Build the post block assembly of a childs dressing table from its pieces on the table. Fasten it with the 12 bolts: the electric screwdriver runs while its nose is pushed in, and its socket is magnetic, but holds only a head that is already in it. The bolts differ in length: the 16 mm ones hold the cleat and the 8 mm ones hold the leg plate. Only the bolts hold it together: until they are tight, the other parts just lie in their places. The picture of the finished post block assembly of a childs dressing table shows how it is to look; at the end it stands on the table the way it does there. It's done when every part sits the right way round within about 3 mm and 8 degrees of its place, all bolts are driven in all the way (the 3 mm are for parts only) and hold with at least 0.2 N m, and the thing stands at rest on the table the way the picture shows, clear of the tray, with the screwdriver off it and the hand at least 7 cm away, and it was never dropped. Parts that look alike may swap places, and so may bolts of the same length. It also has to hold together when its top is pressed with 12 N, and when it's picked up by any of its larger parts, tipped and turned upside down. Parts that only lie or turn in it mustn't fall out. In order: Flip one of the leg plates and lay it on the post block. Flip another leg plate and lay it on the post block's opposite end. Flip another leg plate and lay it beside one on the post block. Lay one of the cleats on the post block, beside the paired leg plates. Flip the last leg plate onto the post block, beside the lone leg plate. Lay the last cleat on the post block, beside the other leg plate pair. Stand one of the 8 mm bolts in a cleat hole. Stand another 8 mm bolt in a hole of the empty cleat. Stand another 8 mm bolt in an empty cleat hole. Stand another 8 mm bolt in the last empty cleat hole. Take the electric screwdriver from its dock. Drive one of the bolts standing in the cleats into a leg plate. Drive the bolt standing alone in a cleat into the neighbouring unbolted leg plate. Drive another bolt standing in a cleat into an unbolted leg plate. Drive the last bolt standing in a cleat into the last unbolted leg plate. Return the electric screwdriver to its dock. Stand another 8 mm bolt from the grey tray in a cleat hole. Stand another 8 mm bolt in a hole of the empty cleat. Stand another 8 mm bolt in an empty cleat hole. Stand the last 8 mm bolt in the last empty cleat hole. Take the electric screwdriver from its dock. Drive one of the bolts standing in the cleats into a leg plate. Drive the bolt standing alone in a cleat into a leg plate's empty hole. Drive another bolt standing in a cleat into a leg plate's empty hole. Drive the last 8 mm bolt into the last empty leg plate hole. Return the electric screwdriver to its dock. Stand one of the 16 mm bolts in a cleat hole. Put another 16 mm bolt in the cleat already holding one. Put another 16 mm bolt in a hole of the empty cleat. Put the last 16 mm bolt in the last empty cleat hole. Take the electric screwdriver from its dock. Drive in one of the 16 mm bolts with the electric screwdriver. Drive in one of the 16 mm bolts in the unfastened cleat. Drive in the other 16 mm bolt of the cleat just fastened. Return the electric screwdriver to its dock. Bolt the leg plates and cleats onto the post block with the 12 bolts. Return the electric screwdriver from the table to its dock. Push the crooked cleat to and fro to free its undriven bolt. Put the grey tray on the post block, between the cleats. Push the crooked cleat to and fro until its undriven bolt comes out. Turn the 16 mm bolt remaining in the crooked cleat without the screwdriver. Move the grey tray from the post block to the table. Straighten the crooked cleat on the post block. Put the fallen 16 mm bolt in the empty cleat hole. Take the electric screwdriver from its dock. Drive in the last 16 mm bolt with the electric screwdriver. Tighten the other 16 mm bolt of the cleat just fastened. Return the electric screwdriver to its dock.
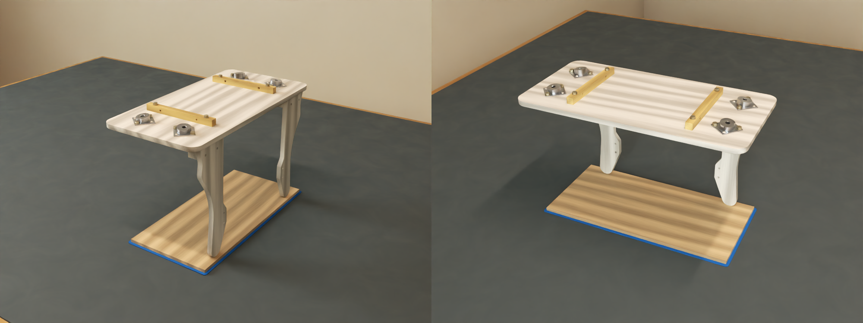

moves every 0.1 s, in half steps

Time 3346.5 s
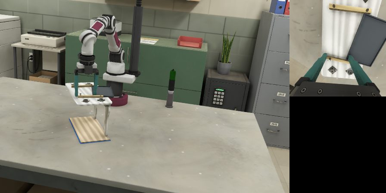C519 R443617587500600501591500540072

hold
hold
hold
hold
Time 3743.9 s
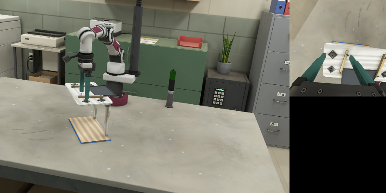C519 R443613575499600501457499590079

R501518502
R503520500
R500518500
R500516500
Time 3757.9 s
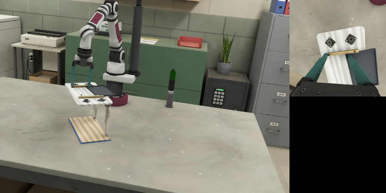C519 R431616617492600500598508516068

hold
hold
hold
hold
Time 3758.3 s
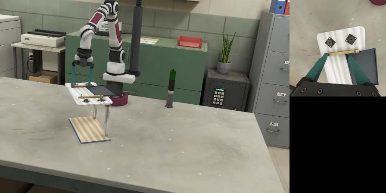C519 R431616617492600500598508517068

hold
hold
hold
hold
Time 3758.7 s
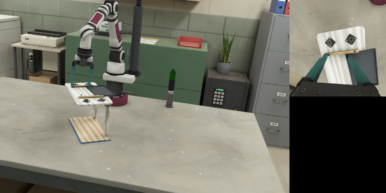C519 R431616617492600500598508516068

hold
hold
hold
hold
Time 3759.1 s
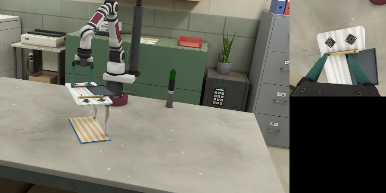C519 R431616617492600500598508516068

hold
hold
hold
hold
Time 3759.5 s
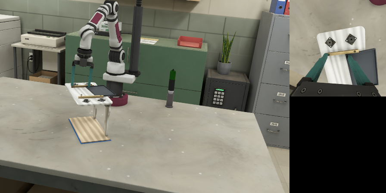C519 R431616617492600500598508516068

hold
hold
hold
hold
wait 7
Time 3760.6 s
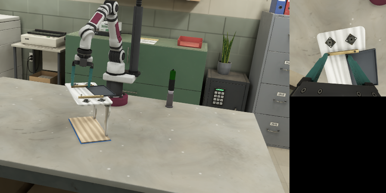C519 R431616617492600500598508517067

hold
hold
hold
hold
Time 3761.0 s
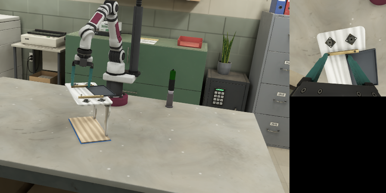C519 R431616617492600500598508516067

hold
hold
hold
hold
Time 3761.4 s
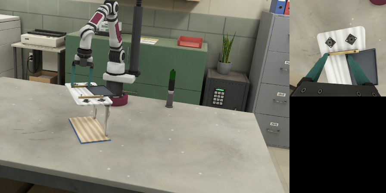C519 R431616617492600500598508516067

hold
hold
hold
hold
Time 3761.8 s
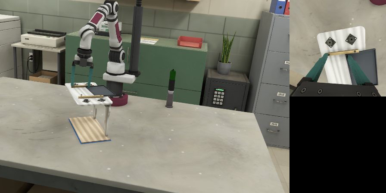C519 R431616617492600500598508517067

hold
hold
hold
hold
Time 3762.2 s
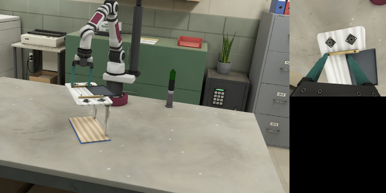C519 R431616617492600500598508516067

hold
hold
hold
hold
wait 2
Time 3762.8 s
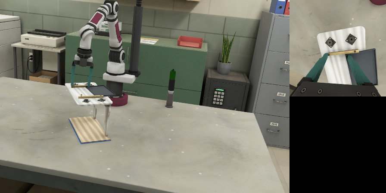C519 R431616617492600500598508516067

hold
hold
hold
hold
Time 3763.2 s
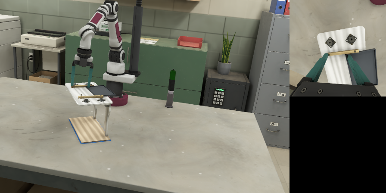C519 R431616617492600500598508516066

hold
hold
R503502498499504498514
hold
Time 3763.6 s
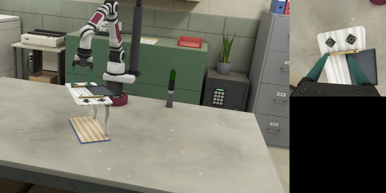C519 R431616617492600500598508516066

hold
hold
R500500500
R500494500
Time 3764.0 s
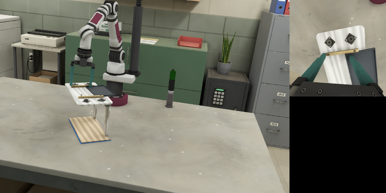C519 R432616617492600500599508515080

R500488500
R500482500
R500482500500496500500
R499488498503460500500
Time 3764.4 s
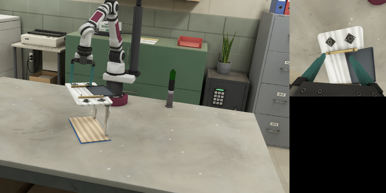C519 R432613617492600499598508516080

R499496498507416502460
R500500500508394501460
R500500500508388501460
R500500500508388501460
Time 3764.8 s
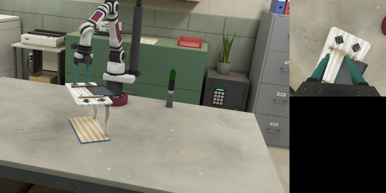C519 R431613616492600500566505575045

R500500500510388503460
R500500500510388503461
R501500494508392501500
R508500464506418498500
